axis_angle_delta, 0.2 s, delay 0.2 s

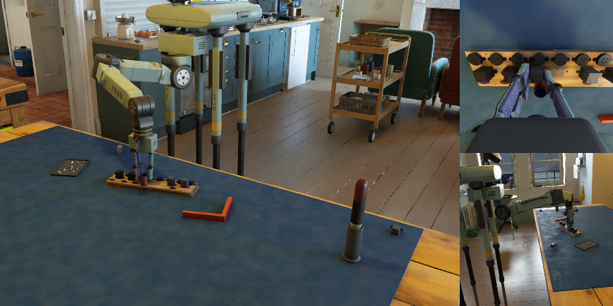R 728 251 46, 0 -1 -100, -30 95 -1, 26. Base. Camera 1800 1251 707, -79 -48 -37, -53 85 2

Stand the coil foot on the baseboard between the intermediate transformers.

position: -0.1 0.0 1.9; rotation: -0.86 -0.50 0.09 0.1
